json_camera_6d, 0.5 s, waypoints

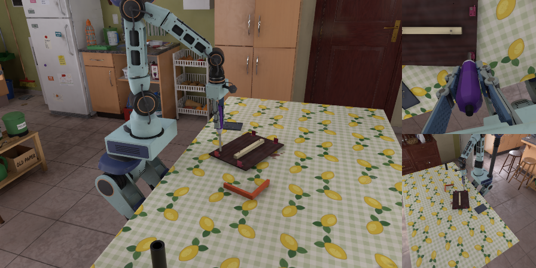R 79 -54 1351, 7 87 48, -47 45 -75, 28. Base. Camera 726, -3 -90 -43
{"arm": {"position": [0.079, -0.054, 1.351], "rotation": [0.878, 0.171, -0.448, -0.473, 0.455, -0.754], "gripper": 0.028}, "base": [0.000, 0.000, 0.000]}

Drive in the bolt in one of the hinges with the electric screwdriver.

{"arm": {"position": [0.076, -0.051, 1.356], "rotation": [0.876, 0.154, -0.456, -0.474, 0.439, -0.763], "gripper": 0.001}, "base": [0.000, 0.000, 0.000]}
